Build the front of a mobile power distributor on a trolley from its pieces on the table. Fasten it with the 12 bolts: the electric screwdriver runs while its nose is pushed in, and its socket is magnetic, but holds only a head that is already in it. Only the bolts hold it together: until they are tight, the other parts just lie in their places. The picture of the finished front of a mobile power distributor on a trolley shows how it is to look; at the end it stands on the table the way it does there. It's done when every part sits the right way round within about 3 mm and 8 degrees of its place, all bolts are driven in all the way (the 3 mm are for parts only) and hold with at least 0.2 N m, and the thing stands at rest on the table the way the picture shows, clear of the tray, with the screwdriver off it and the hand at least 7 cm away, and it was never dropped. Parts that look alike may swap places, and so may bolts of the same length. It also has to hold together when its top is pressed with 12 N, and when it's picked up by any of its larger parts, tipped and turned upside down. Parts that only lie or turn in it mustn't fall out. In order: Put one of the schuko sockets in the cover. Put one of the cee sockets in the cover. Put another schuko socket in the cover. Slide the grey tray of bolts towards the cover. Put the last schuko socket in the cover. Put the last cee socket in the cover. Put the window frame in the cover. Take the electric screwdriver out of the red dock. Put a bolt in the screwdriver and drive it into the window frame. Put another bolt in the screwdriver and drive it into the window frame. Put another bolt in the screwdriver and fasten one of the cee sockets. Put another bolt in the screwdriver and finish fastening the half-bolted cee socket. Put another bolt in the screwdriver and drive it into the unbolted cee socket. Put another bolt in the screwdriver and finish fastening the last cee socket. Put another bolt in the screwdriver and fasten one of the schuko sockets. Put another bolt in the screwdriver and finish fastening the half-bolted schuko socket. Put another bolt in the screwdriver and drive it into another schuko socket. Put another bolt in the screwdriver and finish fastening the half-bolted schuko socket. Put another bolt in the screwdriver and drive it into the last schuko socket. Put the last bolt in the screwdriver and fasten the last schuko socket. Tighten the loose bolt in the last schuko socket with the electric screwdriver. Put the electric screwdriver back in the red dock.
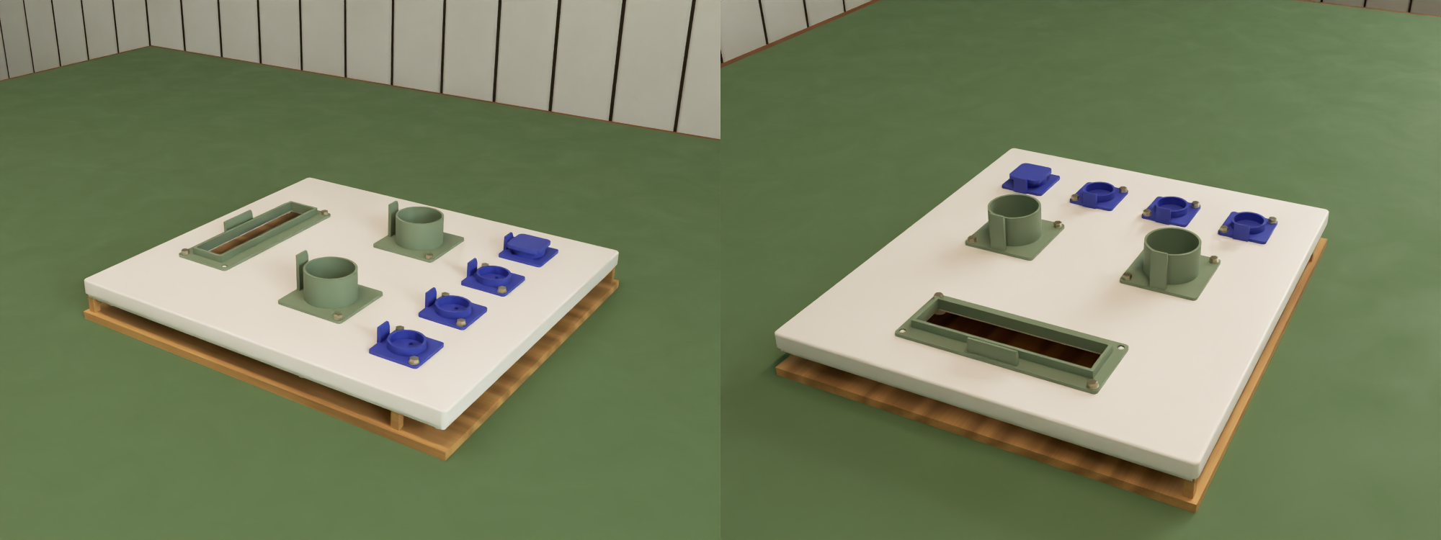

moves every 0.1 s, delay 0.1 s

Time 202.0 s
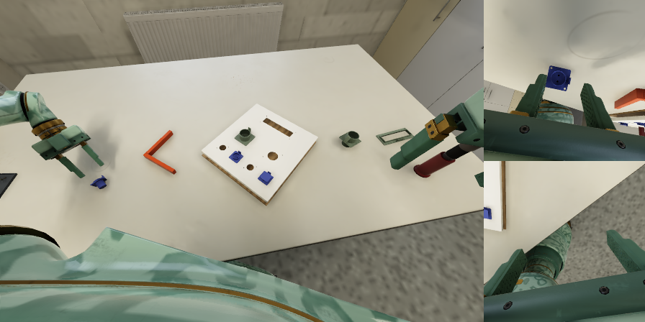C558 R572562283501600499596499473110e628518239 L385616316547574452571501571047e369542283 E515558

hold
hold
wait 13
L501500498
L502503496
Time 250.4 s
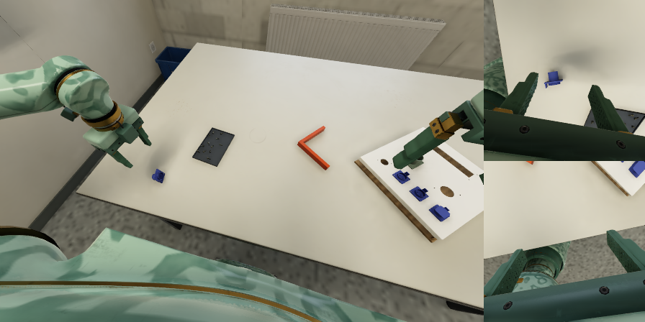C558 R572561283501600499596499473110e628518239 L428602320498600501539500592069e366536277 E515558

hold
hold
hold
hold
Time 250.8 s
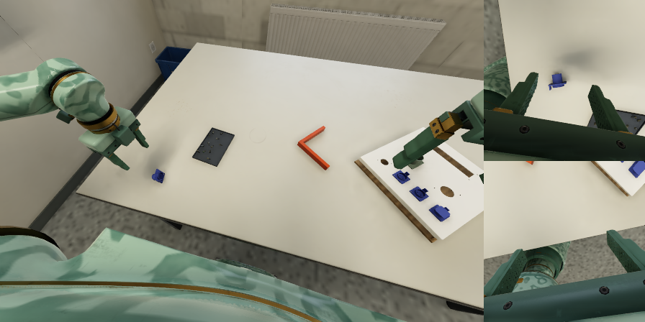C558 R572561283501600499596499473110e628518239 L428602320498600500539500592069e366536277 E515558

hold
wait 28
B500497500
B499491500
B497484500
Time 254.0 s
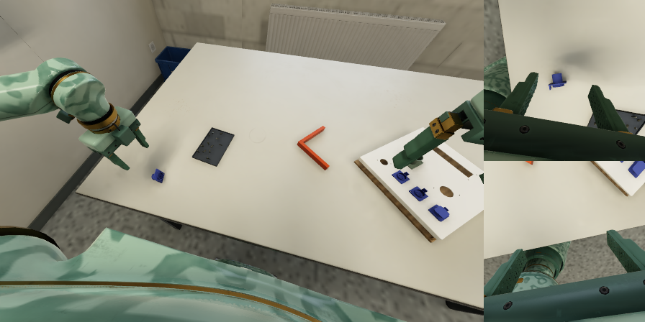C558 R572561283501600499596499473110e629517239 L428603320498600500539500592069e366536277 E515558

B496476501
B495469501
B494463501
B493458501
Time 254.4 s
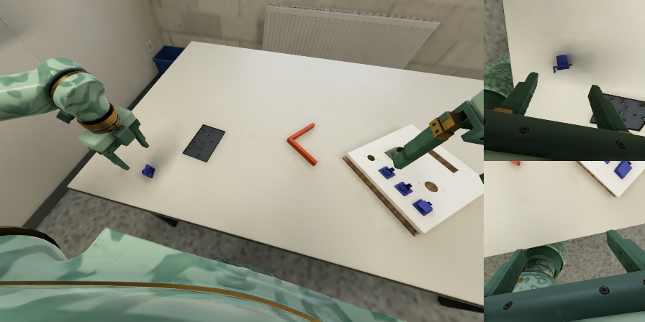C558 R572561283501600499596499473110e628517239 L428603320498600500539500592069e366536277 E515558

B492453501
B492448501
B491445501
B491444501
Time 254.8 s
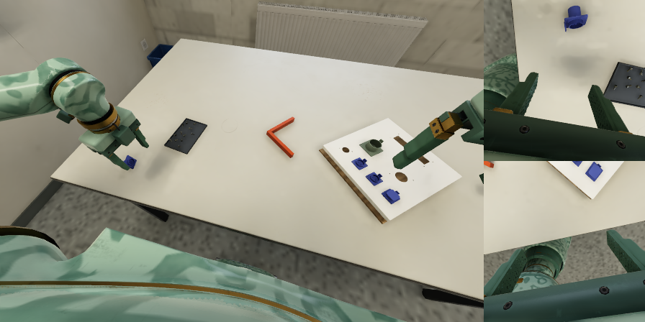C558 R572561283501600499596499473110e628517239 L428603320498600500539500592069e366536277 E515558

B491443501
B491443501
B491444501
B491447501
